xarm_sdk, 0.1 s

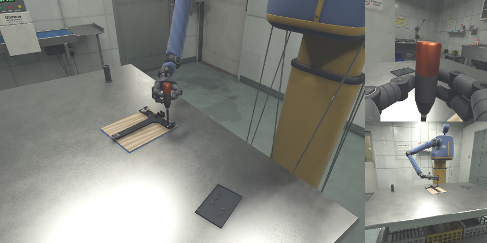R 562 -323 170, 49 87 -3, 87 -49 1, 27, tips 0 -26 176, 15 23 178, -15 24 177. Base. Camera 1064 524 669, -48 -69 -54, -82 57 0
arm.set_servo_cartesian([562.4, -322.9, 169.9, 164.2, -87.9, 76.6])
arm.set_gripper_position(149)
arm.move_thumb(0.0, -25.8, 175.9)
arm.move_index(15.2, 23.1, 177.7)
arm.move_middle(-15.2, 23.6, 177.4)
base.move(0.0, 0.0, 0.0)

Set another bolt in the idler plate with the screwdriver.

arm.set_servo_cartesian([561.9, -323.0, 167.7, 167.2, -87.8, 73.5])
arm.set_gripper_position(65)
arm.move_thumb(0.0, -5.5, 168.4)
arm.move_index(15.2, 8.1, 172.0)
arm.move_middle(-15.2, 7.9, 171.8)
